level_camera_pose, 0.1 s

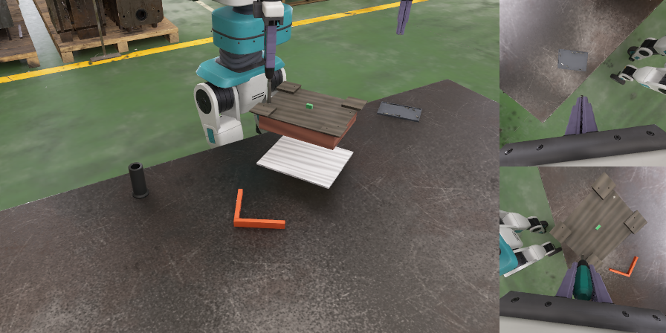R 53 483 1150, 0 100 0, 10 0 -99, 27. L 539 540 1556, 0 100 1, -99 0 16, 2. Base. Camera 802, 0 59 81, 100 0 0
R513621538500600500510500401027 L635635639500600501401500516002 B500500500

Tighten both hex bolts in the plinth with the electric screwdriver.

R514621537500600500532500405017 L635635639500600501401500516000
